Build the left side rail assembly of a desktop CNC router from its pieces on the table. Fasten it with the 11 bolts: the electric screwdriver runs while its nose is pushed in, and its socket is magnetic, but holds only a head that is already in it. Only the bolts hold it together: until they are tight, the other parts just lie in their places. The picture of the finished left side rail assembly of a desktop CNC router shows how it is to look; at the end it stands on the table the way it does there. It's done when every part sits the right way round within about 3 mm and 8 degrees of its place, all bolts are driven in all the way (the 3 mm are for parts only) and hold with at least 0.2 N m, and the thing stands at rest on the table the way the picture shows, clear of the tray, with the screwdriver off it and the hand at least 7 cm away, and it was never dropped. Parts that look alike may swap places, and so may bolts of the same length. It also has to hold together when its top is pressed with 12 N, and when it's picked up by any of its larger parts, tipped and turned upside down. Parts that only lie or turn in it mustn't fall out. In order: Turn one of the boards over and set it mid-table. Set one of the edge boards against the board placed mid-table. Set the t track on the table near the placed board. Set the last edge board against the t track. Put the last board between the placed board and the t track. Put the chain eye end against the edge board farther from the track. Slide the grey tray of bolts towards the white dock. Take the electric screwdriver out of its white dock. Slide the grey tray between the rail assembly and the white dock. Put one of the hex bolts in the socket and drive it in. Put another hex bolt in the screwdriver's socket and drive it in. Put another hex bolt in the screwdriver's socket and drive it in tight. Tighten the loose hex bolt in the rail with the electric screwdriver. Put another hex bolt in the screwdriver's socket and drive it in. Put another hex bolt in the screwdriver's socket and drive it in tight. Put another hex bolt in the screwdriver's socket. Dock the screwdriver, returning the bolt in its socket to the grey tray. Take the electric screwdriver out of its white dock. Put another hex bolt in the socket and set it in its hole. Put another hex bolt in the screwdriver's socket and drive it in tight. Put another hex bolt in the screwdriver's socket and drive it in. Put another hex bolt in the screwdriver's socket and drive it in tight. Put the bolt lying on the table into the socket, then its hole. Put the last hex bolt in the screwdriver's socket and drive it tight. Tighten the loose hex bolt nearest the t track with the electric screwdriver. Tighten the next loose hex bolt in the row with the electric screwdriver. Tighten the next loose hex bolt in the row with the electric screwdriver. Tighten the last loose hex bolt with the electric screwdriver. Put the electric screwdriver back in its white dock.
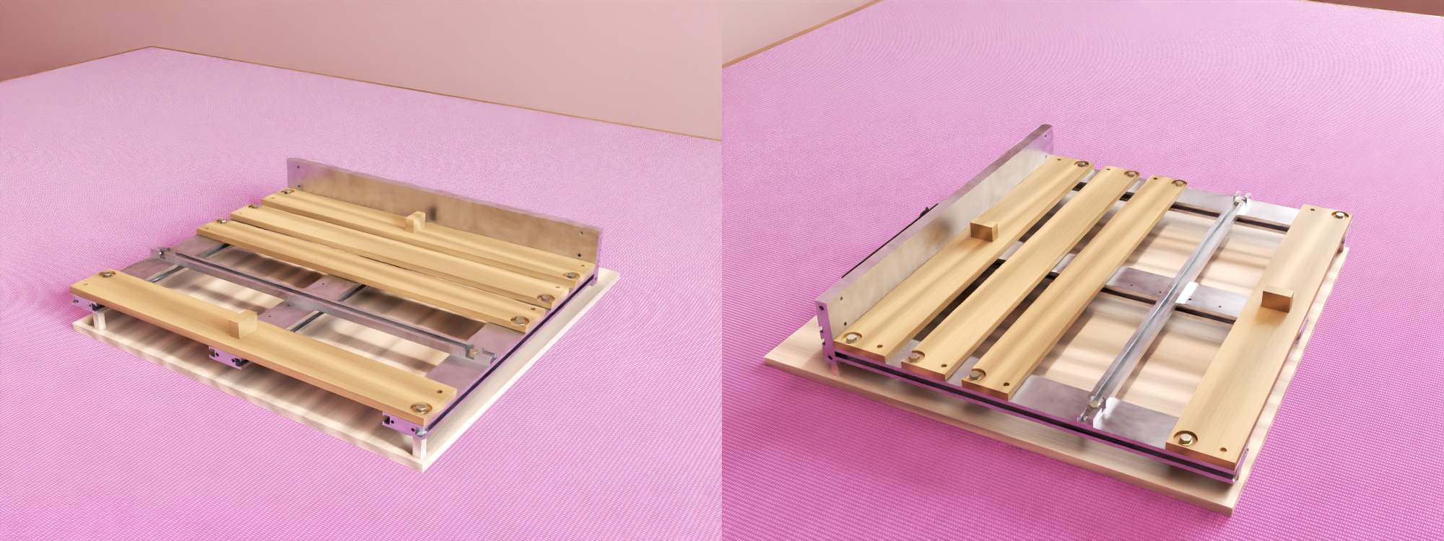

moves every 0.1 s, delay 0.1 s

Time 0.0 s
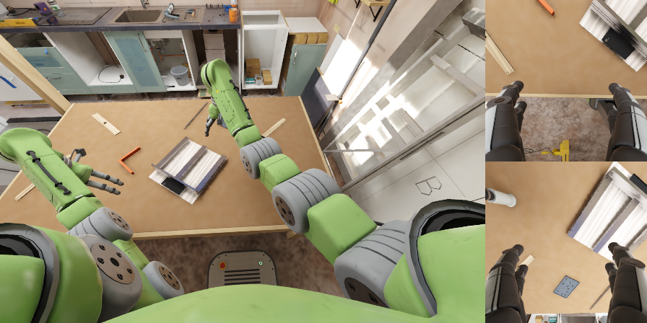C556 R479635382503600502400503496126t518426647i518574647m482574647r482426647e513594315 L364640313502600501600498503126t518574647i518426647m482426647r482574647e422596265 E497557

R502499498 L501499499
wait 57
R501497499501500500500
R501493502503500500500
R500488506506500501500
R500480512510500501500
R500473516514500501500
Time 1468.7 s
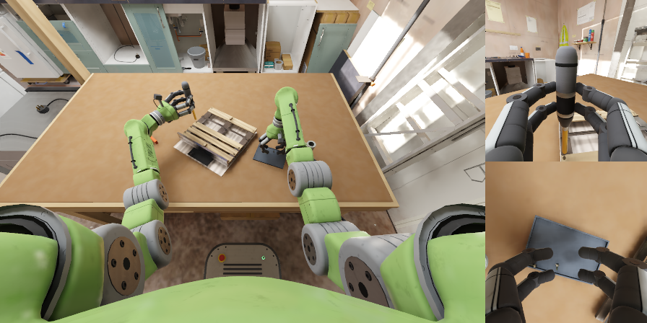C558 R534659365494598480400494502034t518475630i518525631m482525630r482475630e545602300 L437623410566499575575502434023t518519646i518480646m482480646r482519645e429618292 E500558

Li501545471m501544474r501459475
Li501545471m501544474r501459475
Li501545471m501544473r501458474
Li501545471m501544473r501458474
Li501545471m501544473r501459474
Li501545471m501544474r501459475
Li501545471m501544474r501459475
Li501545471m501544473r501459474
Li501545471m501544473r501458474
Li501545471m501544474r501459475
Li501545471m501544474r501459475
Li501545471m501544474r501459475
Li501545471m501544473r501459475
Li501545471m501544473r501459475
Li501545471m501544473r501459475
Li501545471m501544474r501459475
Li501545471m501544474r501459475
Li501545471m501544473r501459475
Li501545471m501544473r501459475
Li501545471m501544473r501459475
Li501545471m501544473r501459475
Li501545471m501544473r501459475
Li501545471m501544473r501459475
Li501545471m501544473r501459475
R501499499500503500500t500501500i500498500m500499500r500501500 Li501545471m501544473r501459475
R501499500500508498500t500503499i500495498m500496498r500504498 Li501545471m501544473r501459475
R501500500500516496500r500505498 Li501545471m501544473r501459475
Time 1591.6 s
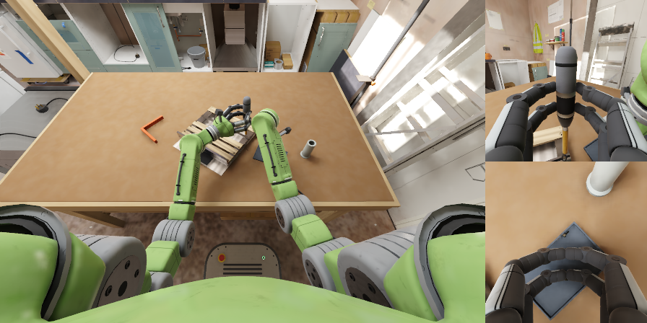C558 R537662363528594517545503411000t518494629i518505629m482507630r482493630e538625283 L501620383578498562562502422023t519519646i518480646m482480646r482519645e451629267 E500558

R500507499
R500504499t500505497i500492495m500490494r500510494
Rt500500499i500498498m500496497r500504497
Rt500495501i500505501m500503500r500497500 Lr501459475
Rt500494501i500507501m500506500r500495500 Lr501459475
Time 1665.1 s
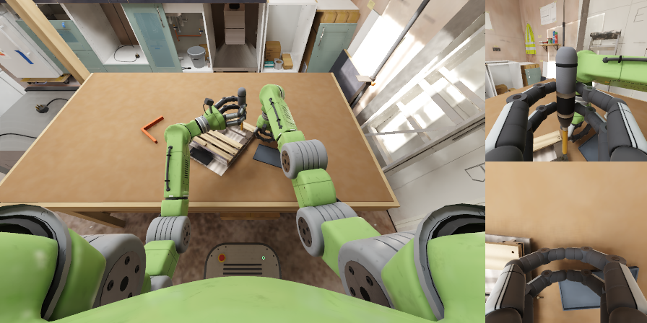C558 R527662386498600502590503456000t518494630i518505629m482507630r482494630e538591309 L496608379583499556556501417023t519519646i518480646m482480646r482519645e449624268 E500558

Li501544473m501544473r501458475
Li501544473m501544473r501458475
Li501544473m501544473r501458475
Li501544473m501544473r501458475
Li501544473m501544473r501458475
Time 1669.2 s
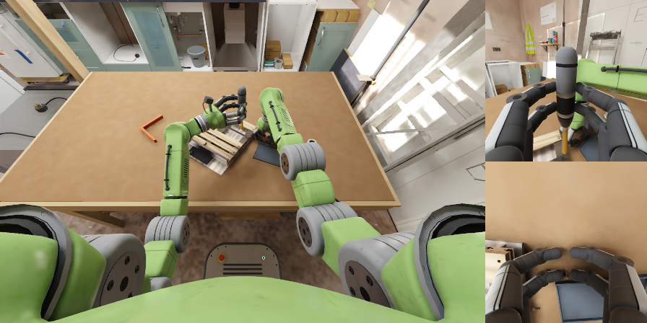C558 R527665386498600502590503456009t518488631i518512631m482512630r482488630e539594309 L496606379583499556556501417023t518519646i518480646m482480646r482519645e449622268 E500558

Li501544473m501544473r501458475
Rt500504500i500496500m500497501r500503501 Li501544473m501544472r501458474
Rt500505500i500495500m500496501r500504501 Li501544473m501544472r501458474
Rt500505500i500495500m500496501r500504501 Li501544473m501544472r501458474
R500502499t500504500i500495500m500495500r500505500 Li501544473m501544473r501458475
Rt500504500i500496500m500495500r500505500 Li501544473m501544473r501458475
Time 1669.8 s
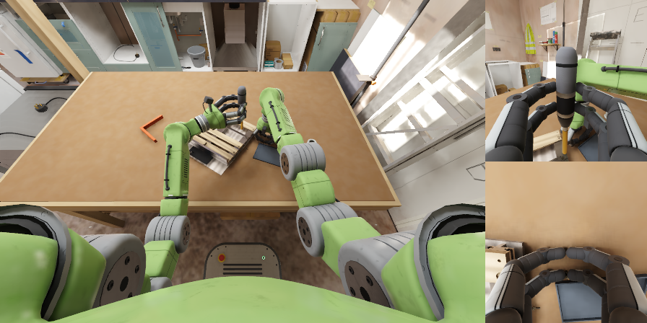C558 R527665386498600502590503456000t518493631i518508631m482509631r482491631e539594309 L496606379583499556556501417023t518519646i518480646m482480646r482519645e449622268 E500558

Rt500501499i500497498m500498499r500502499 Li501544473m501544472r501458474
R501501498t500501498i500496497m500498498r500502498 Li501544473m501544472r501458474
Li501544473m501544472r501458474
Ri500497498 Li501544473m501544473r501458475
Li501544473m501544473r501458475
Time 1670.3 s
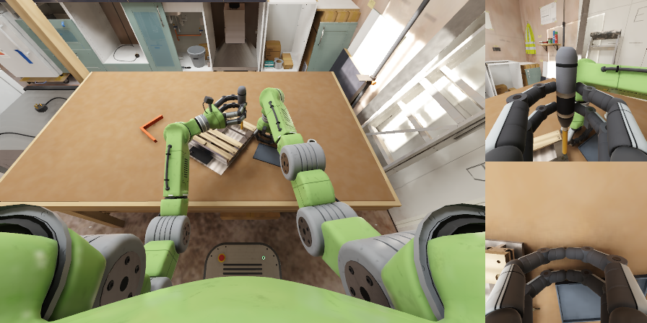C558 R527666386498600502590503456000t518493630i518506630m482507629r482493629e539594309 L496607379583499556556501417023t518519646i518480646m482480646r482519645e449622268 E500558

Li501544473m501544472r501458474
Li501544473m501544472r501458474
Li501544473m501544472r501458474
Re500481504 Li501544473m501544472r501458474
Li501544473m501544472r501458474e500500501
Li501544473m501544472r501458474
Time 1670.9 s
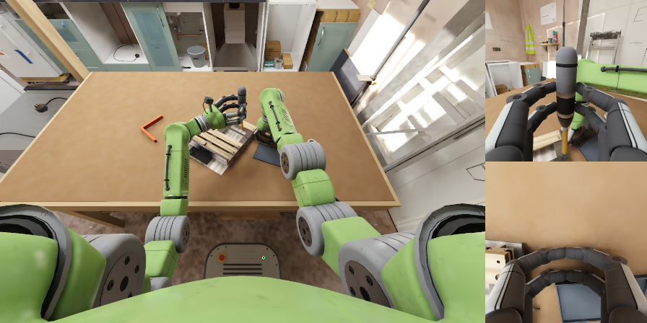C558 R527667386498600501590503456000t518493630i518506630m482507629r482493629e539592310 L496608379583499556556501417023t518519646i518480646m482480646r482519645e449623268 E500558

R500499498 Li501544473m501544472r501458474
R500497498 Li501544473m501544472r501458474
Li501544473m501544472r501458474
R501498499r500502500 Li501544473m501544472r501458474
Li501544473m501544472r501458474
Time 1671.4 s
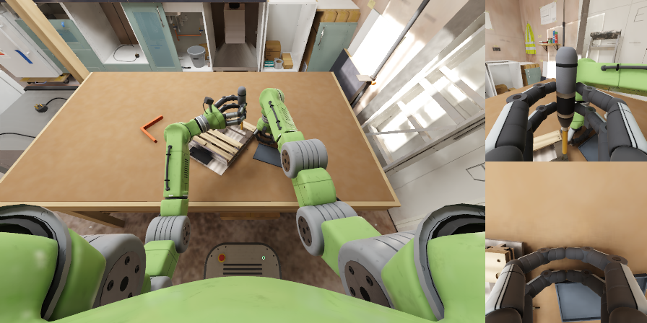C558 R527666386498600502590502456000t518493630i518506630m482507629r482493629e538590309 L496607379583499556556501417023t518519646i518480646m482480646r482519645e449623268 E500558

Li501544473m501544472r501458474
Li501544473m501544472r501458474
Rr500502499 Li501544473m501544472r501458474
R500498498t500502499i500496498m500496498r500503498 Li501544473m501544472r501458474
R499494498t500505497i500492496m500493496r500507496 Li501544473m501544472r501458474
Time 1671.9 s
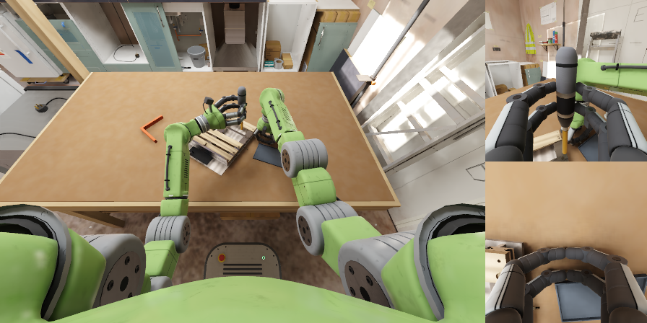C558 R528666386498600502590503456000t518493630i518506630m482507630r482493630e539590309 L496607379583499556556501417023t518519646i518480646m482480646r482519645e449623268 E500558

R499490499t500507496i500489493m500489494r500511494e500501500 Li501544473m501544472r501458474
R500488499i500489493r500511493 Li501544473m501544472r501458474
R500489498m500489493e501502500 Li501544473m501544472r501458474
R500492499r500511493 Li501544473m501544472r501458474e500496501
Rm500489493 Li501544473m501544472r501458474
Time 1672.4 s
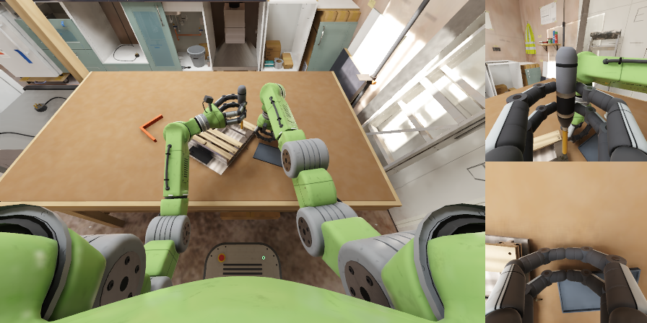C558 R527660386498600502590503456000t518494630i518505629m482507630r482494630e539589308 L496605379583499556556501417023t518519646i518480646m482480646r482519645e449623268 E500558

R501498499 Li501544473m501544472r501458474
Rt500505497i500492495m500492495r500508495 Li501544473m501544472r501458474
Rt500502499i500496498m500496498r500504498 Li501544473m501544472r501458474
Li501544473m501544472r501458474
Ri500496498 Li501544473m501544472r501458474
Li501544473m501544472r501458474
Li501544473m501544472r501458474
Li501544473m501544472r501458474
Li501544473m501544472r501458474
Li501544473m501544472r501458474
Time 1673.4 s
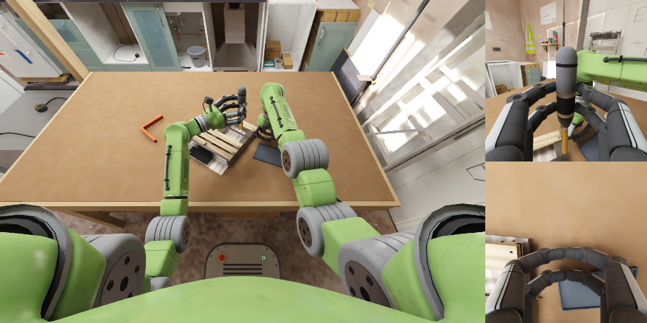C558 R527660386498600502590503456000t518494630i518506630m482506630r482494630e539590309 L496607379583499556556501417023t518519646i518480646m482480646r482519645e449623268 E500558

Li501544473m501544472r501458474
Li501544473m501544472r501458474
Li501544473m501544472r501458474
Li501544473m501544472r501458474
Li501544473m501544472r501458474
Rr500503498 Li501544473m501544472r501458474
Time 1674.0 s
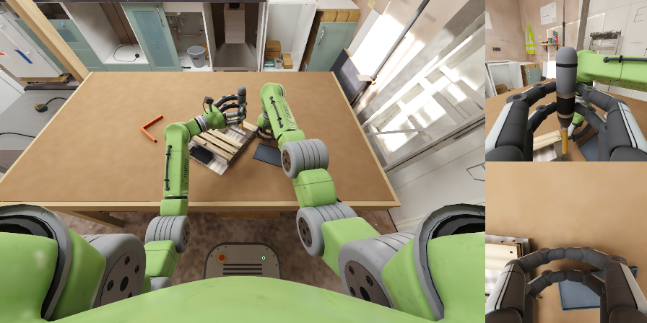C558 R527660386498600502590503456000t518494630i518506630m482506630r482494630e539590309 L496607379583499556556501417023t518519646i518480646m482480646r482519645e449623268 E500558

R500500499 Li501544473m501544472r501458474
R500504499e500507502 Li501544473m501544472r501458474
R500508500 Li501544473m501544472r501458474e500500501
R500509500e500510502 Li501544473m501544472r501458474
R500506500 Li501544473m501544472r501458474e500497501
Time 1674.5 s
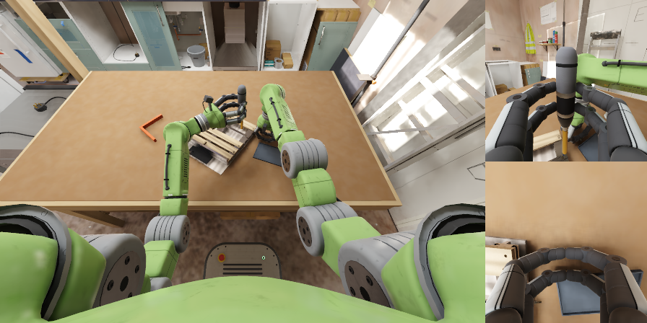C558 R527662386498600502590502456000t518494630i518506630m482506630r482494630e539591309 L496606379583499556556501417023t518519646i518480646m482480646r482519645e449622268 E500558

R501507498e500510501 Li501544473m501544472r501458474
R500502500 Li501544473m501544472r501458474e500497501
R500503498t500500499i500499499m500499499r500501499e500507501 Li501544473m501544472r501458474
Rt500497500i500503500m500503500r500497500 Li501544473m501544472r501458474e500497501
Rt500494500i500506500m500506501r500494501 Li501544473m501544472r501458474
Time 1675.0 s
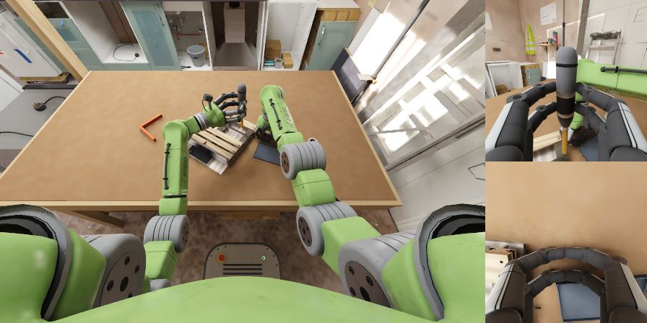C558 R527663386498600502590503456000t518493630i518506630m482506629r482494629e539592309 L496604379583499556556501417023t518519646i518480646m482480646r482519645e449620268 E500558

Ri500506500m500506501r500494501 Li501544473m501544472r501458474
Li501544473m501544472r501458474
Ri500502501r500497501 Li501544473m501544472r501458474
Li501544473m501544472r501458474
Li501544473m501544472r501458474
Li501544473m501544472r501458474
Rm500501501r500498501 Li501544473m501544472r501458474
Li501544473m501544472r501458474
Li501544473m501544472r501458474
Li501544473m501544472r501458474
Li501544473m501544472r501458474
Li501544473m501544472r501458474
Li501544473m501544472r501458474
Rr500499501 Li501544473m501544472r501458474
Li501544473m501544472r501458474
R500501498 Li501544473m501544472r501458474
Li501544473m501544472r501458474
Li501544473m501544472r501458474
Li501544473m501544472r501458474
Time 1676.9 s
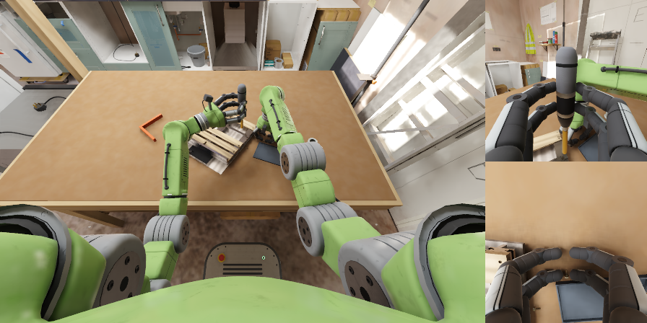C558 R527664386498600502590503456009t518487630i518512631m482512630r482487630e539593309 L496605379583499556556501417023t518519646i518480646m482480646r482519645e449621268 E500558

Rt500502501i500497500m500498501r500502501 Li501544473m501544472r501458474
Rt500505500i500495499m500495500r500505500 Li501544473m501544472r501458474
Ri500495500 Li501544473m501544472r501458474
Rt500504500i500495500m500495500r500505500 Li501544473m501544472r501458474
Rt500504500i500496500m500495500r500505500 Li501544473m501544472r501458474
R501501499 Li501544473m501544472r501458474
Rt500500499i500497498m500498499r500502499 Li501544473m501544472r501458474
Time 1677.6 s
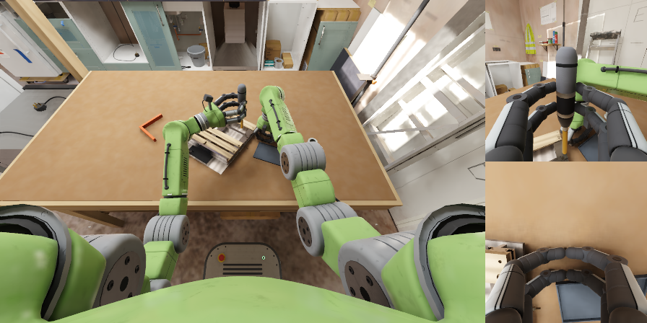C558 R527664386498600502590503456000t518493631i518507631m482507631r482492630e539593309 L496605379583499556556501417023t518519646i518480646m482480646r482519645e449621268 E500558

Rm500498498r500502498 Lt499470484i501544473m501544472r501458474
Li501544473m501544472r501458474
Li501544473m501544472r501458474
Rt500501499 Li501544473m501544472r501459474
Li501544473m501544472r501459474
Li501544473m501544472r501459474
Li501544473m501544472r501459474
Li501544473m501544472r501459474
Re500480504 Li501544473m501544472r501459474
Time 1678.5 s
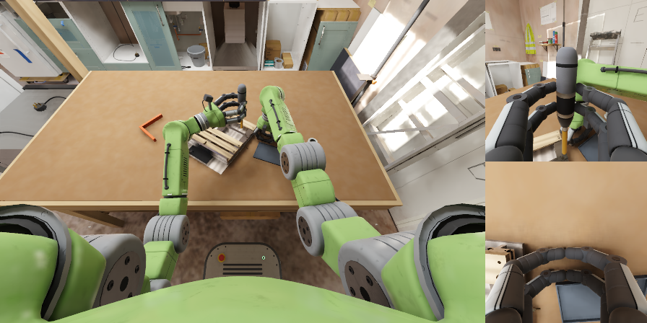C558 R527664386498600502590503456000t518492630i518506630m482507630r482493630e539593309 L496605379583499556556501417023t518519646i518480646m482480646r482519645e449621268 E500558

Li501544473m501544472r501459474e500500501
R500500499 Li501544473m501544472r501459474
R500498498 Li501544473m501544472r501459474
R500496498 Li501544473m501544472r501459474
Li501544473m501544472r501459474
